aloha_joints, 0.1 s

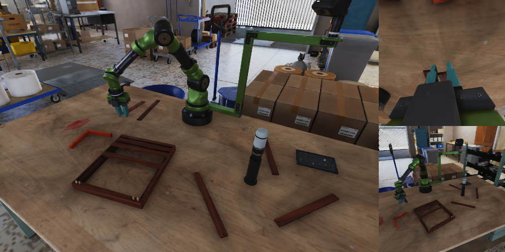R joints 12 35 -44 108 3 58 -99, 246 -303 58, -16 -6 -99, 34 -94 0, 25. Camera 871 459 586, -72 -42 -54, -51 86 1
[0.203, 0.613, -0.760, 1.890, 0.059, 1.017, -1.722, 0.26]

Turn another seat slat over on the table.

[0.295, 0.620, -0.690, 1.946, 0.233, 0.895, -1.825, 0.24]
